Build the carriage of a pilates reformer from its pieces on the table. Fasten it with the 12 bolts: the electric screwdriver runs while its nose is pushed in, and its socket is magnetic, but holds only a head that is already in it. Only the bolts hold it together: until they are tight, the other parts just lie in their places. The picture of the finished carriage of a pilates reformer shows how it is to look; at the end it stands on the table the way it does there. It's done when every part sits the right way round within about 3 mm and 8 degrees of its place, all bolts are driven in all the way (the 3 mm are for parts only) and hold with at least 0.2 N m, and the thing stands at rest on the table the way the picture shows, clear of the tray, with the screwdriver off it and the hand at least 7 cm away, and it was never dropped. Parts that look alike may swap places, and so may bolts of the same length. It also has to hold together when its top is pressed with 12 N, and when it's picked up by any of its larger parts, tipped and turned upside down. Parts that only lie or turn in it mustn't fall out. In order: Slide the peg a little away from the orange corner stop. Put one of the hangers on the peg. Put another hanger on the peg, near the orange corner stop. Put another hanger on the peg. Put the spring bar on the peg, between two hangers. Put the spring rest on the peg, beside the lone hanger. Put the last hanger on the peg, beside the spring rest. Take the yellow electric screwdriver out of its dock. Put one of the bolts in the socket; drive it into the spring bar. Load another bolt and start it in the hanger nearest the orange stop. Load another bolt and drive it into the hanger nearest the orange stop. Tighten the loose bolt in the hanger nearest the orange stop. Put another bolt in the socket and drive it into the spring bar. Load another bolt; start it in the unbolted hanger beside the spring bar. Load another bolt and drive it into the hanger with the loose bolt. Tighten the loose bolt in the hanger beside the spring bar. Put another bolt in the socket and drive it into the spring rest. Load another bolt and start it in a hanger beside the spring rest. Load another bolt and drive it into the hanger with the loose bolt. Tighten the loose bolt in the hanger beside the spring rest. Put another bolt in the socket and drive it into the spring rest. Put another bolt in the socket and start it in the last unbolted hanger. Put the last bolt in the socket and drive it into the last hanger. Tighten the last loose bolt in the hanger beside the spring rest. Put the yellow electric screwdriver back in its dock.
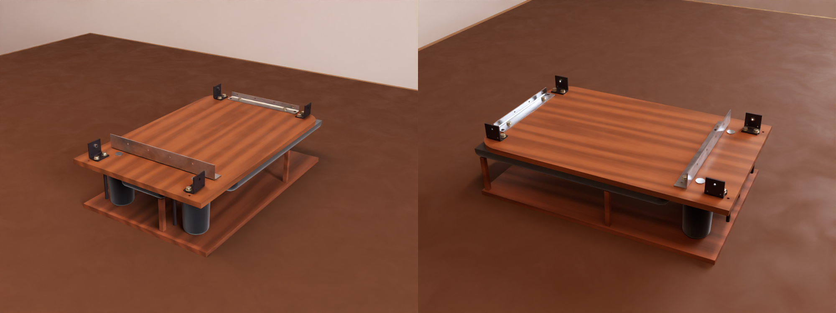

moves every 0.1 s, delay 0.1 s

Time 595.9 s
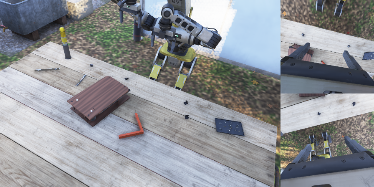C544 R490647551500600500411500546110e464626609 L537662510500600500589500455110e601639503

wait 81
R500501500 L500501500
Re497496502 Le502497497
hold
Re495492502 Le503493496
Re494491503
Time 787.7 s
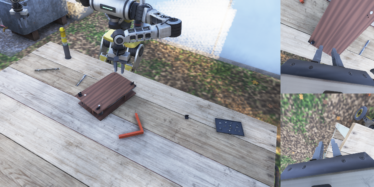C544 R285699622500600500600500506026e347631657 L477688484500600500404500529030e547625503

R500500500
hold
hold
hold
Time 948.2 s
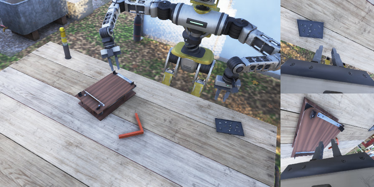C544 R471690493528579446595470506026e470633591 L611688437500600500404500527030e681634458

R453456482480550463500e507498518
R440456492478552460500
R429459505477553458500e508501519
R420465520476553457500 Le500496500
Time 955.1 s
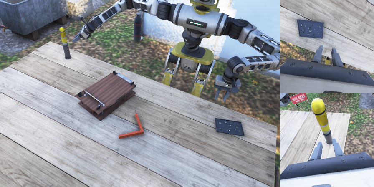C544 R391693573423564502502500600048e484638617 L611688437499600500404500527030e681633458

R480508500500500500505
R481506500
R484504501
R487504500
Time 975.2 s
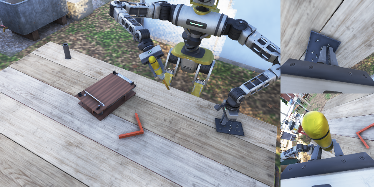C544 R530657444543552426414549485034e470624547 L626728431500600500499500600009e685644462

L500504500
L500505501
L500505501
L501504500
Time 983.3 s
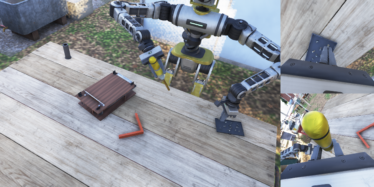C544 R531659444542552426414549485034e470625546 L619721432492600499499501600002e686643462

R503506500 L452487513500499516500e492501495
R503505500 L452488513500499516500
R504505501 L453487512499499516500
R504505501 L453486511499499516500
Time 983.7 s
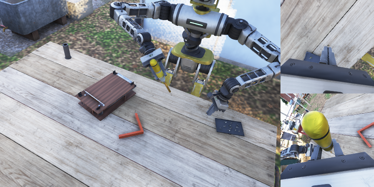C544 R533662444543552426414550485034e471626545 L599715438469595497497502600002e682644460

R503504500 L453484511500499516500
R503504500 L452483511500499516500
R503504500 L453484511500499516500e484506493
R504504501 L454484511500499516500
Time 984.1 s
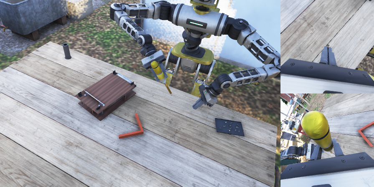C544 R534664444543552426415550485034e471627544 L580709442450587496495501600002e677647458

R504504501 L454484511499498516500
R503504500 L456485511499499515500
R501503500 L464488510500499512500
R501502501 L476491508500499509500
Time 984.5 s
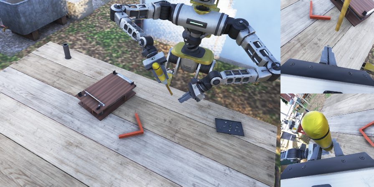C544 R536666444543552426415550485034e471628543 L558701447430571495493501600002e667653455

R502501501 L488494504
R502501500 L497497501
L500498499
hold
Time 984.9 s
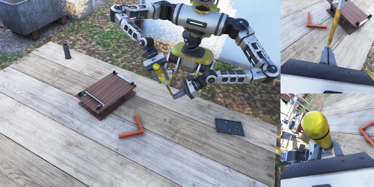C544 R536667444543552426415550485034e471629543 L553699448426567494492500600002e666654455

hold
hold
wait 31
L500498500
L500496499
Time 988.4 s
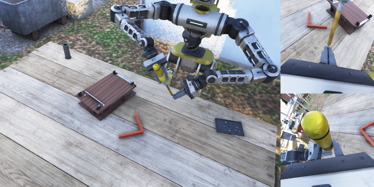C544 R536667444543552426414550485034e471629543 L553699448426567494492500600002e666654454

L499496499
L499498500
L499497500
L499497500
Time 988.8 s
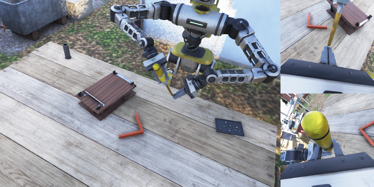C544 R536667444543552426415550485034e471629543 L553698448426568494492500600002e666654454

L498496500
L497496500
L496493500
L495491500
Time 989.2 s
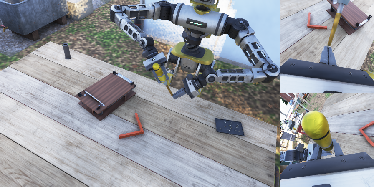C544 R536667444543552426414550485034e471628543 L553697448427568494492500600002e665653454

L494490501
L494490501
hold
L496494501
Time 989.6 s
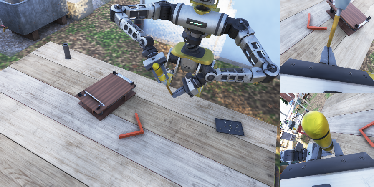C544 R536666444543552426414549485034e471628543 L551695448427568494492500600002e664653453

hold
L497496500
L499498500e501497499
L501500500
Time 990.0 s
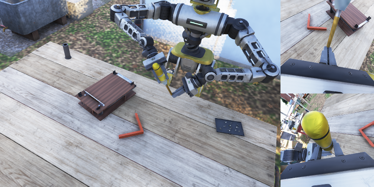C544 R536667444543552426414549485034e471628543 L551696448427568494492500600002e664652453

L502500500
R502502501 L501500499
L500500499
L500499499500500501500
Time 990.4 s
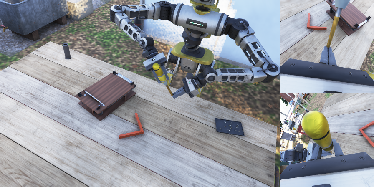C544 R536667444543552426414550485034e471629543 L552696448426567494493500600002e665652453

R501501501501499500500
hold
hold
hold
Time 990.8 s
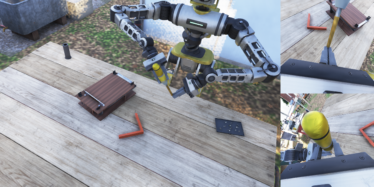C544 R536667444543551426415550485034e471629543 L552696448426567495493500600002e665652453

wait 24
L499500500500500501514
L499500500500500501507
L500499500
L501500500
hold
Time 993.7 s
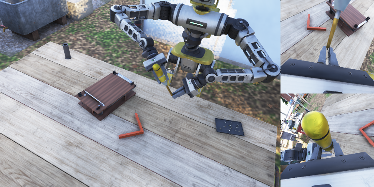C544 R536667444543552426415550485033e471629543 L552696448426567495493500600010e665652454

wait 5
L502499500
L505497500
L506495500
L507494500
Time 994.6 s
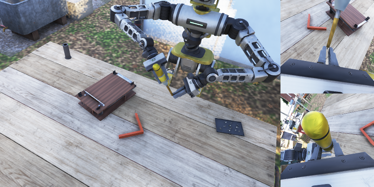C544 R536667444543552426415550485033e471629543 L553695448426567495493500600007e666652454

R495499500501501502500 L508496500503497499500
R484498499500503503500 L512501498508492497500
R471499497500505505500 L517505496515485495500
R459501496501507508500 L523507494521479492500
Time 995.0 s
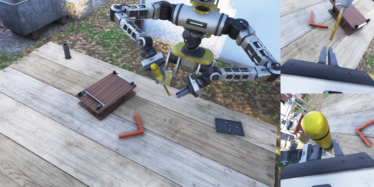C544 R529668444537554425412546489033e470628545 L559695447429570494480488597008e670651455

R453501496502509509500 L528509492524474491500
R449500497502510509500e497492512 L531510490524472491500
R449499498501510510500 L531509489523471491500
R449500499501510510500 L531510489522470491500
